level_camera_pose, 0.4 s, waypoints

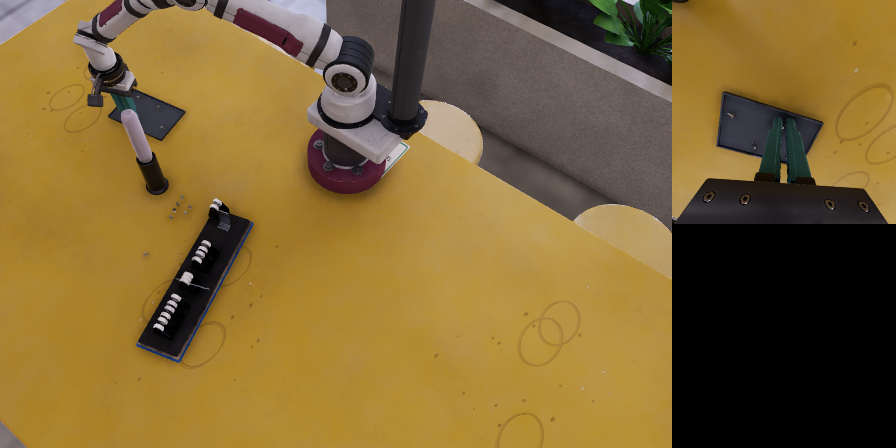R -459 1099 950, 2 100 5, -97 1 25, 6. Camera 1875, 0 85 52, 100 0 0
R385775488502600505403501525006

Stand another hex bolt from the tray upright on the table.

R389772489502600505403501525006
